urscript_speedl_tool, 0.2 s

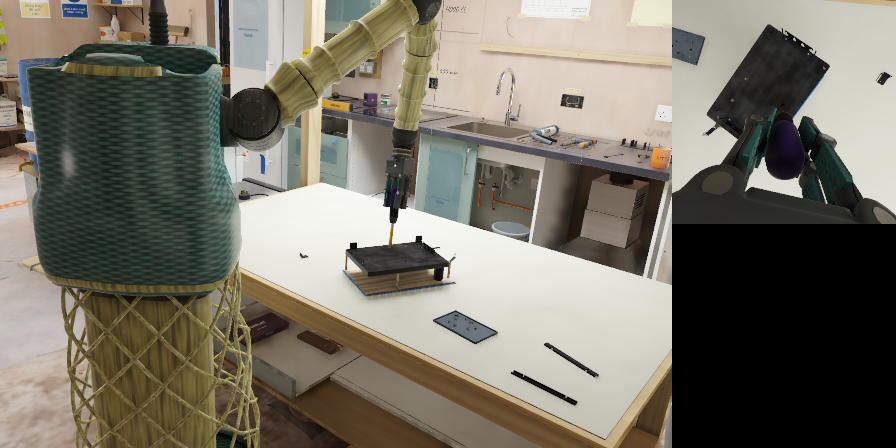R 217 578 1838, -9 96 -28, -65 16 74, 32. Base. Camera 800, 1 34 94, 100 -4 0

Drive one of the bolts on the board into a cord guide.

speedl(in_tool([0.043, -0.026, 0.002, -0.20, -0.29, -0.32]), a=5)
rq_move(254)
set_base([0.000, 0.000, 0.00])
